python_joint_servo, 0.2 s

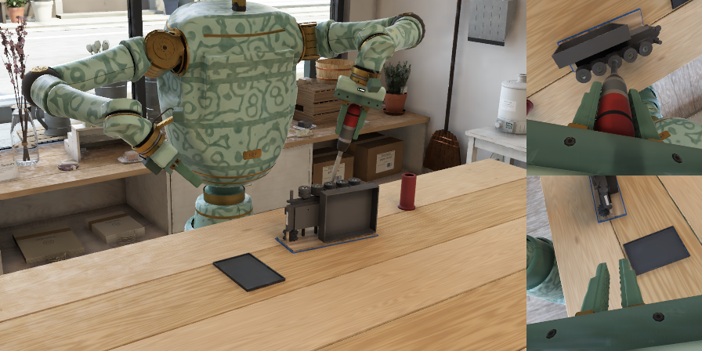R joints 34 81 -31 106 144 -79 133, 432 -330 197, 13 69 -71, 98 -18 0, 14. L joints 111 25 -96 91 142 -96 53, 486 51 262, -13 -21 -97, -63 -73 25, 31. Torso joints 292. Base. Camera 1655 -979 680, -78 53 -32, 56 83 1
right.servo_j([0.595, 1.418, -0.536, 1.853, 2.521, -1.372, 2.317])
right.gripper.move(0.014)
left.servo_j([1.934, 0.433, -1.682, 1.589, 2.478, -1.676, 0.924])
left.gripper.move(0.031)
torso.move(0.292)
base.move(0.000, 0.000, 0.000)

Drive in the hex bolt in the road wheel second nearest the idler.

left.servo_j([1.928, 0.434, -1.682, 1.592, 2.470, -1.671, 0.923])
left.gripper.move(0.000)
